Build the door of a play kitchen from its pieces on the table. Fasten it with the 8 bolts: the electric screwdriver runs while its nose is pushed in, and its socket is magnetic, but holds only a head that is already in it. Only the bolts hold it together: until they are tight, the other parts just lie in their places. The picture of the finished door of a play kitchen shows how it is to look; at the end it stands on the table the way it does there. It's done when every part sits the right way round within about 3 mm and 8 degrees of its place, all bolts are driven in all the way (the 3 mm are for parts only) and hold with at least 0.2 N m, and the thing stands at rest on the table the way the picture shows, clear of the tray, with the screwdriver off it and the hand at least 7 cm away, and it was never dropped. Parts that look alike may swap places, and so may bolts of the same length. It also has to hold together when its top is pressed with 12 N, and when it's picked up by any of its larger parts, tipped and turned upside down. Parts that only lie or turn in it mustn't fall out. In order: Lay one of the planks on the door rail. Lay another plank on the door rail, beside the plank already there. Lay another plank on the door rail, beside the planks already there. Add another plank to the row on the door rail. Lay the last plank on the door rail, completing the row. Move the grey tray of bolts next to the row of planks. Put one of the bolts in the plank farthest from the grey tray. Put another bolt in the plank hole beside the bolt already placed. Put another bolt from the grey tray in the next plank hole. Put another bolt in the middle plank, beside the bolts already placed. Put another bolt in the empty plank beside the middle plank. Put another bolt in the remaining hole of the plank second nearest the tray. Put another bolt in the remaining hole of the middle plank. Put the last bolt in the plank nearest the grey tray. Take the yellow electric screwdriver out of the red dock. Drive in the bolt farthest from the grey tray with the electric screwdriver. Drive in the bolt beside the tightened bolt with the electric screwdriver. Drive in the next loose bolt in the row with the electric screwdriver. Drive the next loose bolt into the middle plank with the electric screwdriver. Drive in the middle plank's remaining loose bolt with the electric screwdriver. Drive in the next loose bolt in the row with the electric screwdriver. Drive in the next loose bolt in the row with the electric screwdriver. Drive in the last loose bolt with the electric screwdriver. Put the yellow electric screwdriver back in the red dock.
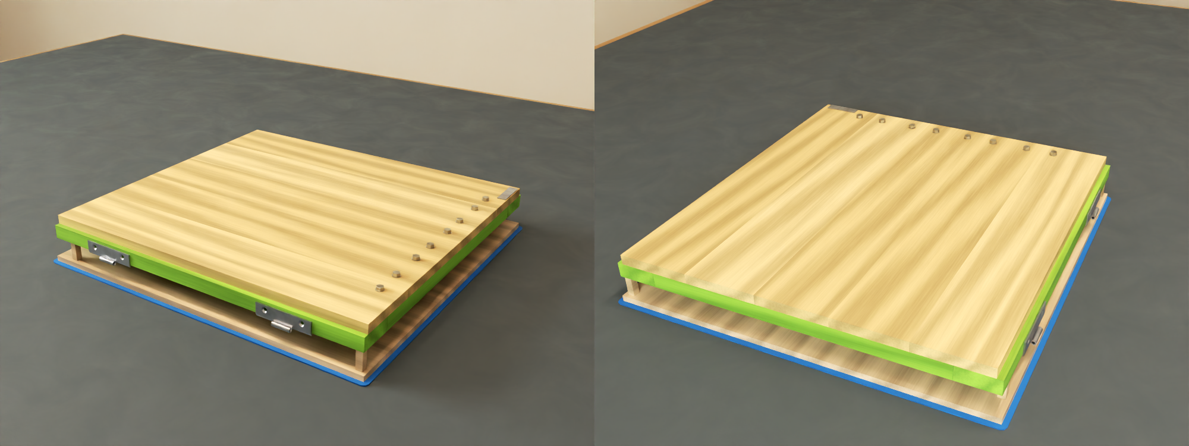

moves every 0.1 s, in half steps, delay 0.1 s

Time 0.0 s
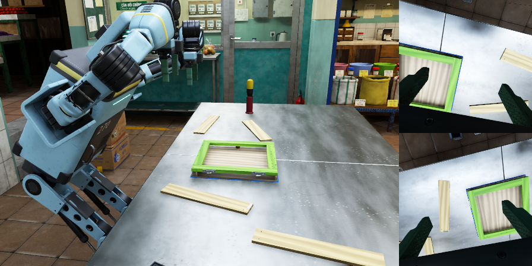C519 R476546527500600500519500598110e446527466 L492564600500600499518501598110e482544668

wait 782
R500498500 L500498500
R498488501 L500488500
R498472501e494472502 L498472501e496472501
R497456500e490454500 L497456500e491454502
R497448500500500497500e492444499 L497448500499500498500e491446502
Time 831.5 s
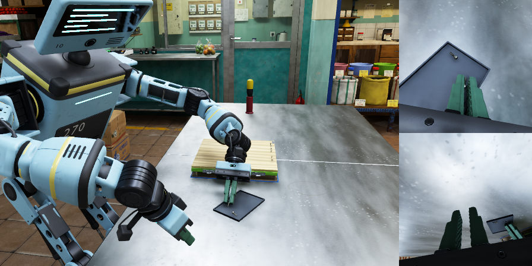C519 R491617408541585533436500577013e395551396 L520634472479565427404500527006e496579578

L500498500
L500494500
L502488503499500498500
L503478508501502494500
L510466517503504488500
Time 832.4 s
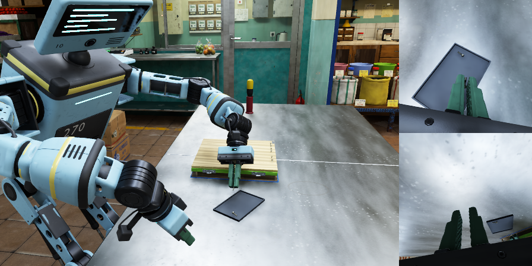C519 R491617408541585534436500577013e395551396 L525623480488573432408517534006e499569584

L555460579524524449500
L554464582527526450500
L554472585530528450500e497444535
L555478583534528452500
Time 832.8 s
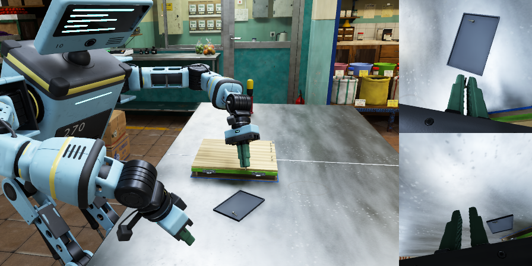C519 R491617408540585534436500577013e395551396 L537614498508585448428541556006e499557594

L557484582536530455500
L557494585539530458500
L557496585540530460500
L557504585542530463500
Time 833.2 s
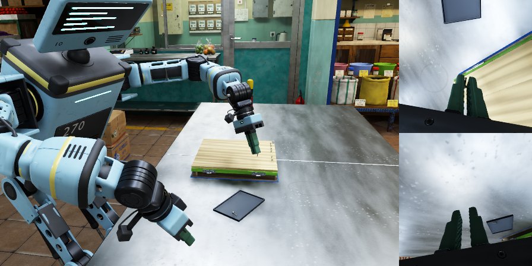C519 R491618408540585534436500577013e395550396 L549611517528591468458541581006e498548600

L555510583546530465500e497482510
L553518580547528469500
L547526575544526475500
L540532563536520481500
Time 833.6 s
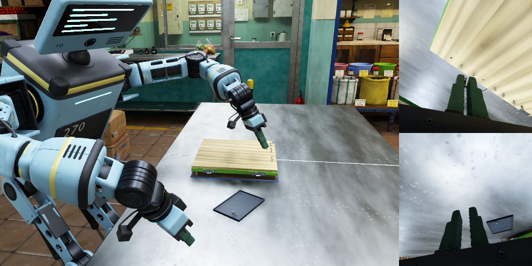C519 R491617408541585533436500577013e395551396 L561614535545589491486517598006e497545603

L528536544528514487500
L516530525517510492500
L507520510
L502512503502500499500
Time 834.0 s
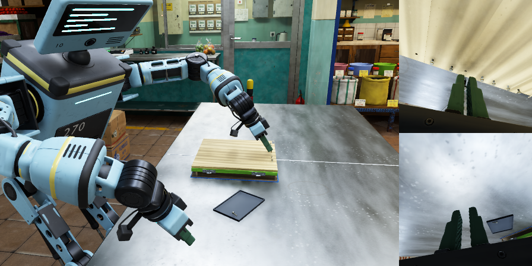C519 R491617408541585533436500577013e395550396 L566621544552585501497500600006e498547603

hold
hold
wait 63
L499502498
L499504496
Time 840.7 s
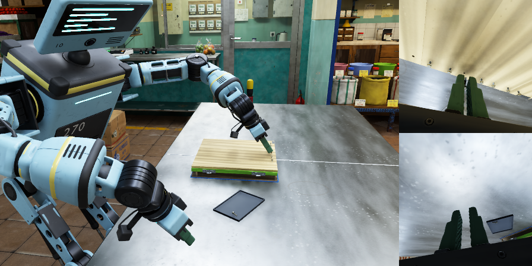C519 R491617408541585533436500577013e395550396 L567622544553585502497500600006e498548603

L499504496
L500504497
L502506499
L502506499
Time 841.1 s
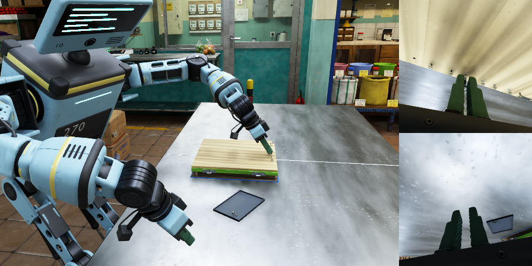C519 R491617408541585533436500577013e395550396 L566623543553585502497500600006e498548602

L500504500
hold
L498504501
L500504500
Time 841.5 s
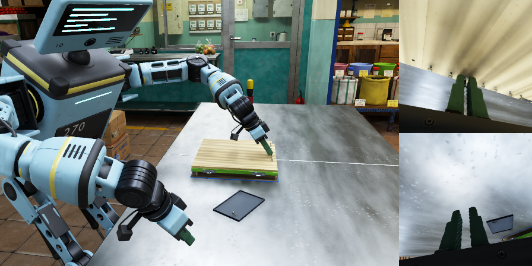C519 R491617408541585533436500577013e395550396 L567624543553585502497500600006e498549602

hold
L500502500
hold
hold
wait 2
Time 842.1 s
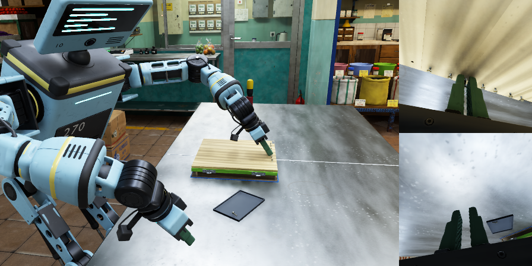C519 R491617408541585533436500577013e395550396 L567624543553585502497500600006e498549602

hold
hold
hold
hold
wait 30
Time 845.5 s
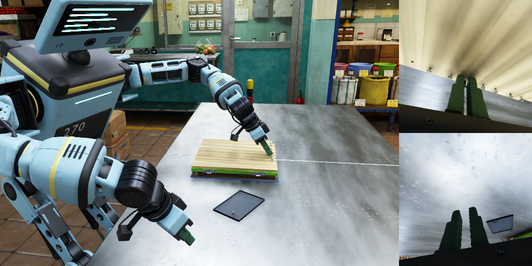C519 R491617408541585533436500577013e395550396 L567624543553585502497500600006e498549602

hold
hold
hold
hold
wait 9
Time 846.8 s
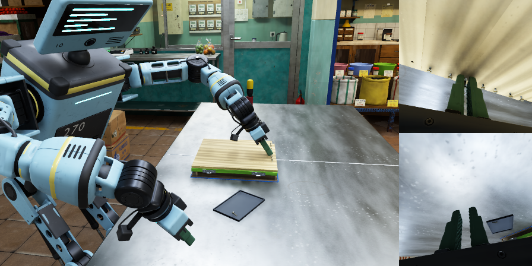C519 R491617408541585533436500577013e395550396 L567624543553585502497500600006e498549602

hold
hold
L500500500500500500514
L500500500500500500507
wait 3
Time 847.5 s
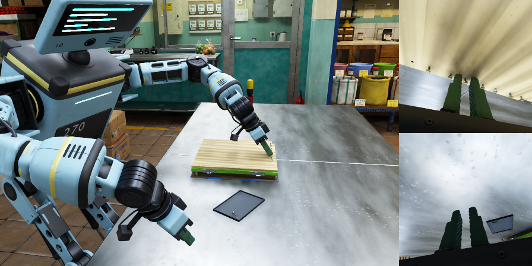C519 R491617408541585533436500577013e395550396 L567624543553585502497500600013e498549602

hold
hold
hold
hold
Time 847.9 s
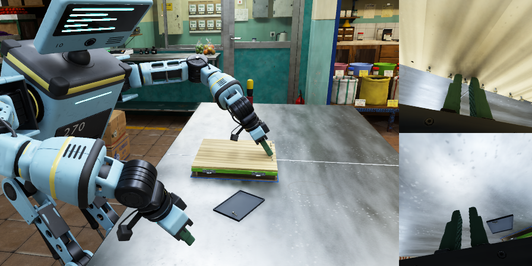C519 R491617408541585533436500577013e395550396 L567624543553585502497500600013e498549602

hold
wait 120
L500496500
L499490498497498500505
L496480491494496499500
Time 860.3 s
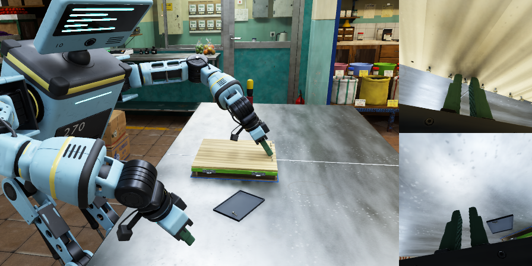C519 R491617408541585533436500577013e395550396 L567624543553585502497500600013e498549602

L490470480488490501500
L482464463478480501500e499482496
L474462449468470501500
L465466434460462503500
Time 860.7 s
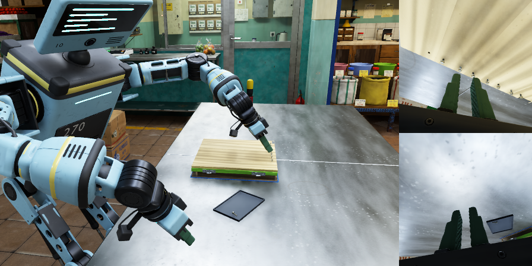C519 R491617408541585533436500577013e395550396 L564618539553585498488509599018e498546602

L462472426454456505506
L459476423450454507500
L458482421449456509500
L458488421450456510500e505510476
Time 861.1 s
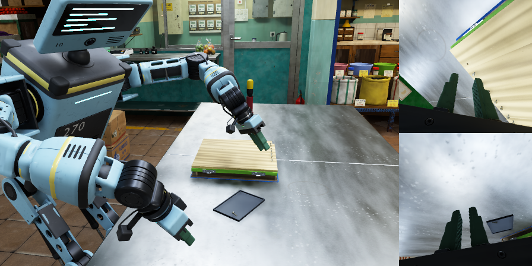C519 R491617408540585533436500577013e395550396 L557611523553584486458540582024e498546599

L461492422451456512500
L459496423451456515500
L459500423450458517500
L457508423450458520500
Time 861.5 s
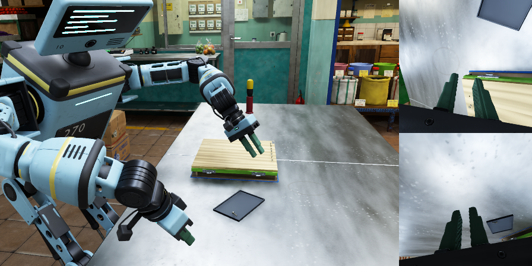C519 R491617408541585533436500577013e395551396 L548609506553580473432559544024e499550594

L457510423450458523500e502532466
L458512421451460525500
L459516423452462526500
L458522421452462529500
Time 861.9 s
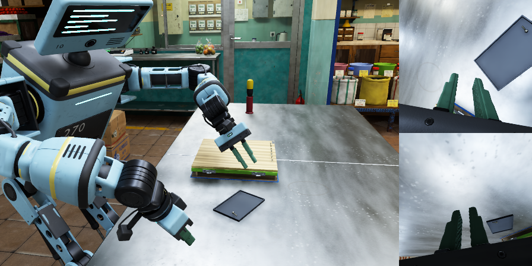C519 R491617408541585533436500577013e395551396 L539611489551576460416555498024e500557586

L459526423452462529500
L459532423454462529500
L460540427456466531500e482564456
L467544440462472526500
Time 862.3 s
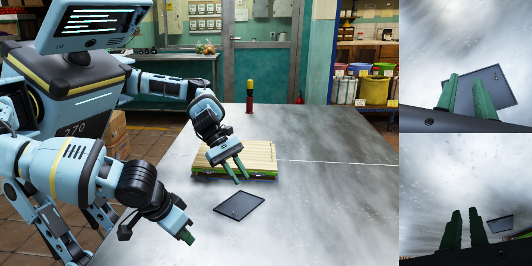C519 R491617408541585533436500577013e395551396 L530617471549570448414528457024e498571576

L475546454471478522500
L483548470481488514500
L492540486490494507500
L496530495
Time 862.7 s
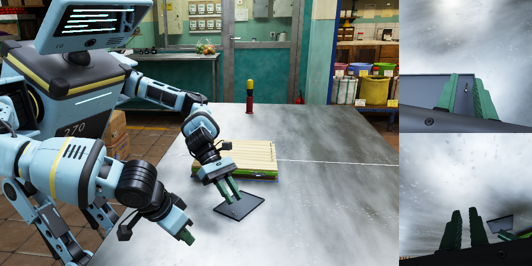C519 R491617408541585533436500577013e395551396 L524627460547565440420502440024e493583570

L499516498
L500508500
hold
hold
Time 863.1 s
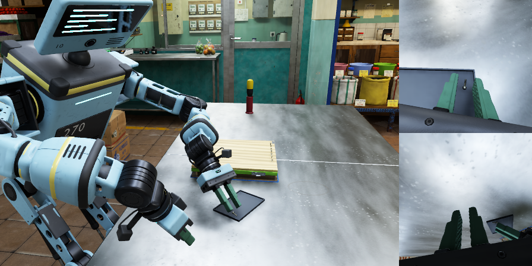C519 R491617408541585533436500577013e395551396 L524632460547565440421500439024e492586569

hold
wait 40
L500500500499500498486
L500502500
L499506498500502500500
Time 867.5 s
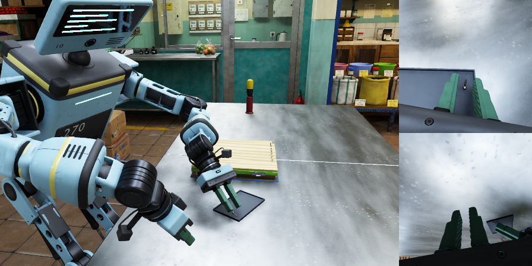C519 R491617408541585533436500577013e395551396 L524632460547565440421501439016e492586569

L499508496
L498510497500502500500
L499510498
L500508500
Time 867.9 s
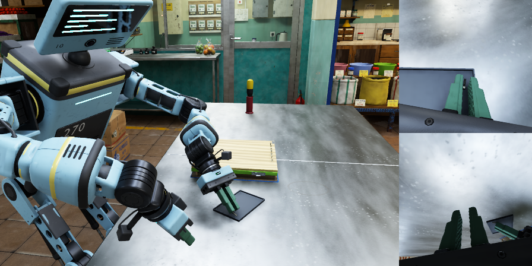C519 R491617408541585533436500577013e395551396 L523633459546565439420501440010e492587569

L500506500
L498506501
hold
L500500500
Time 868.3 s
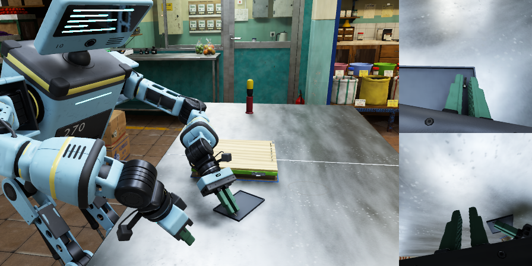C519 R491617408541585533436500577013e395551396 L523634459546564439420501440010e491588569

hold
hold
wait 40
L500500500500500500490
hold
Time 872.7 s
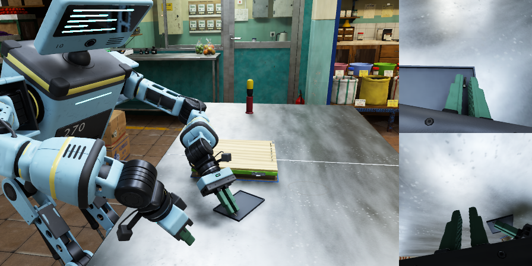C519 R491617408541585533436500577013e395551396 L523634459546565439420501440008e491588569

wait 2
L501498502
L501496502
L501488502
L505476506505504496500
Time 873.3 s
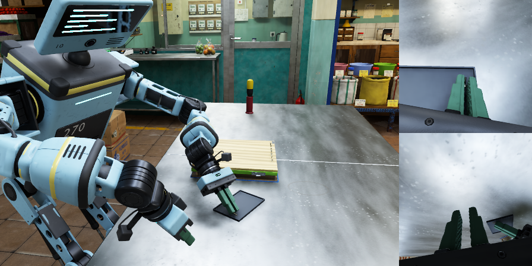C519 R491617408541585533436500577013e395551396 L523634459546565439420501440006e492587569

L509464516511508492500
L519456528521514484500
L526452541532520479500
L535452553542526473500
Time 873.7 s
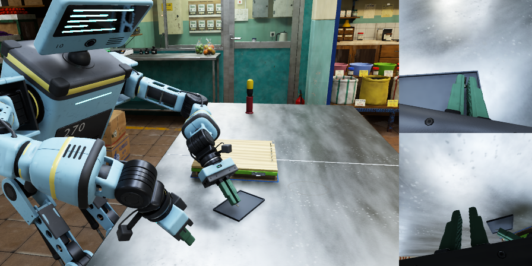C519 R491617408541585534436500577013e395551396 L526627463547566442417511446006e494581571

L537456559548532471500
L540462563551534471500e514424519
L543468563552536473500
L541474561552538476500
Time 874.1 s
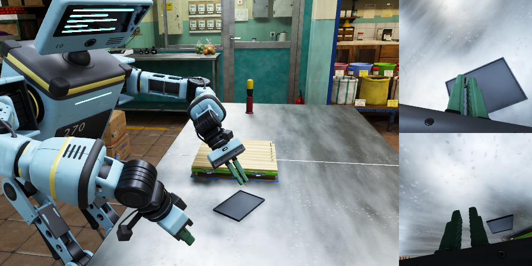C519 R491617408541585534436500577013e395551396 L534617476550574456413543475006e499565576

L541480564552538479500
L541482564553538480500
L543486563554538485500
L543490563553540487500
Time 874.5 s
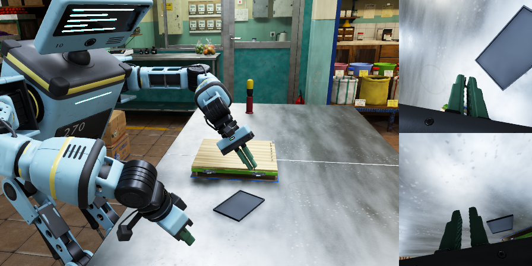C519 R491617408541585533436500577013e395550396 L542612490552580471421558521006e499554580

L543496563554542489500
L541502564554542492500
L541506564554542495500
L541512564552544496500
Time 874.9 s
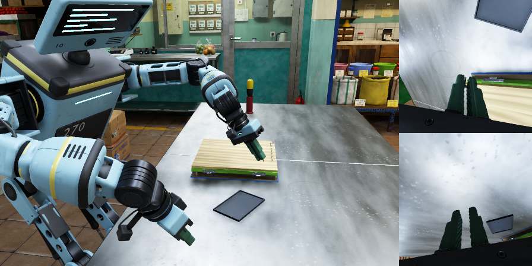C519 R491617408541585533436500577013e395550396 L551611504552585489439546565006e499548581

L539518561550542500500e499490498
L535526556547538502500
L531530547541532501500
L521532534531524501500
